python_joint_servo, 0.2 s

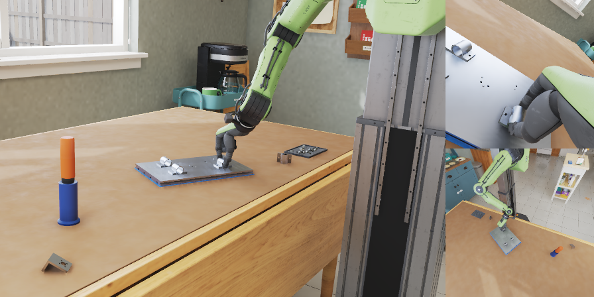R joints -50 41 106 -81 145, 70 -474 34, 2 -7 -100, -46 -89 6, 5, tips 16 32 124, 16 59 125, 6 45 63, -10 43 56. Torso joints 818. Base. Camera 1350 335 466, -82 -52 -25, -55 84 5
arm.servo_j([-0.879, 0.714, 1.847, -1.413, 2.524])
arm.gripper.move(0.005)
arm.move_thumb(0.016, 0.032, 0.124)
arm.move_index(0.016, 0.059, 0.125)
arm.move_middle(0.006, 0.045, 0.063)
arm.move_ring(-0.010, 0.043, 0.056)
torso.move(0.818)
base.move(0.000, 0.000, 0.000)

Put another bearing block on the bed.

arm.servo_j([-0.875, 0.707, 1.840, -1.410, 2.518])
arm.gripper.move(0.000)
arm.move_thumb(0.017, 0.044, 0.121)
arm.move_index(0.018, 0.044, 0.120)
